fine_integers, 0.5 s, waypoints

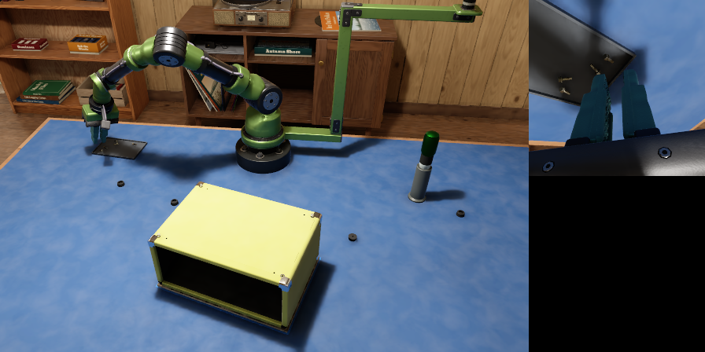R 24 -517 52, -8 -33 -94, 66 -72 20, 15. Camera 1140 166 814, -78 -11 -61, -13 99 -1
2372,-51732,5237,26628,9896,-2813,1517

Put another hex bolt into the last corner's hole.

1708,-51699,5618,27810,-3727,-939,1517
